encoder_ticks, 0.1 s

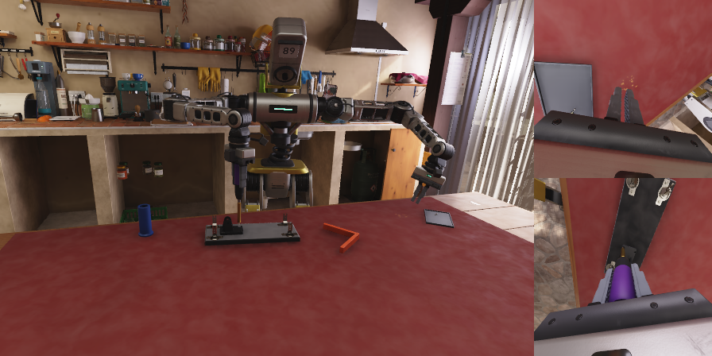R joints 91 41 -92 98 -89 89 -68, 462 -171 945, 0 0 -100, 82 58 0, 30. L joints 22 91 -47 82 113 -72 -48, 317 517 838, -4 -32 -95, -52 -80 29, 8. Torso joints 401. Base. Camera 1499 -140 1274, -96 6 -29, 5 100 3
3087,2512,1003,3159,1033,3058,1271,30,2303,3081,1517,2981,3333,1227,1504,8,401,0,0,2048

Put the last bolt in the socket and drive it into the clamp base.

3087,2513,1003,3160,1033,3058,1272,0,2285,3118,1494,2946,3322,1291,1298,9,401,0,0,2048
